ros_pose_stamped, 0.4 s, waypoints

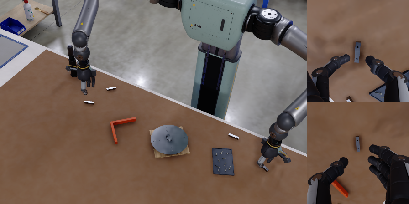R 462 -489 116, 0 0 -100, -94 -35 0, 38, tips 0 -28 147, 23 30 149, 0 28 148, -23 31 149. L 386 453 43, -1 0 -100, 90 -43 -1, 29, tips 0 24 145, 23 -103 129, 0 -23 146, -23 -102 129. Base. Camera 1501 451 1477, -60 -32 -73, -49 87 2
right_pose: {position: {x: 0.4622, y: -0.4888, z: 0.1158}, orientation: {x: 0.822, y: -0.569, z: 0.000, w: 0.000}}
right_gripper: {position: 0.0383}
right_thumb: {thumb_x: 0.0000, thumb_y: -0.0284, thumb_z: 0.1467}
right_index: {index_x: 0.0230, index_y: 0.0304, index_z: 0.1490}
right_middle: {middle_x: 0.0000, middle_y: 0.0276, middle_z: 0.1483}
right_ring: {ring_x: -0.0230, ring_y: 0.0305, ring_z: 0.1491}
left_pose: {position: {x: 0.3855, y: 0.4531, z: 0.0427}, orientation: {x: -0.846, y: -0.533, z: 0.002, w: 0.003}}
left_gripper: {position: 0.0295}
left_thumb: {thumb_x: 0.0000, thumb_y: 0.0242, thumb_z: 0.1449}
left_index: {index_x: 0.0230, index_y: -0.1026, index_z: 0.1289}
left_middle: {middle_x: 0.0000, middle_y: -0.0229, middle_z: 0.1465}
left_ring: {ring_x: -0.0230, ring_y: -0.1022, ring_z: 0.1293}
base: {forward: 0.0000, left: 0.0000, turn_left: 0.000}

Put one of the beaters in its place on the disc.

right_pose: {position: {x: 0.4624, y: -0.4896, z: 0.1153}, orientation: {x: 0.822, y: -0.569, z: 0.000, w: 0.000}}
right_gripper: {position: 0.1261}
right_thumb: {thumb_x: 0.0000, thumb_y: -0.0748, thumb_z: 0.1448}
right_index: {index_x: 0.0230, index_y: 0.0954, index_z: 0.1350}
right_middle: {middle_x: 0.0000, middle_y: 0.0740, middle_z: 0.1468}
right_ring: {ring_x: -0.0230, ring_y: 0.0955, ring_z: 0.1350}
left_pose: {position: {x: 0.3854, y: 0.4532, z: 0.0428}, orientation: {x: -0.848, y: -0.530, z: 0.001, w: 0.002}}
left_gripper: {position: 0.0296}
left_thumb: {thumb_x: 0.0000, thumb_y: 0.0246, thumb_z: 0.1450}
left_index: {index_x: 0.0230, index_y: -0.1027, index_z: 0.1288}
left_middle: {middle_x: 0.0000, middle_y: -0.0228, middle_z: 0.1471}
left_ring: {ring_x: -0.0230, ring_y: -0.1020, ring_z: 0.1297}
